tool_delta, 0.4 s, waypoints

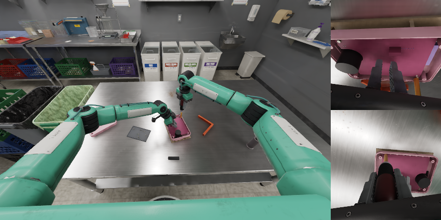R 118 536 569, 1 100 -1, 53 -1 -85, 30. L 70 651 488, 50 87 2, -3 0 100, 14. Base. Camera 707, 0 72 70, 100 0 0

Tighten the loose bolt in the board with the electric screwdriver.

R499499506501499500480 L501501500500500500500 B500500500
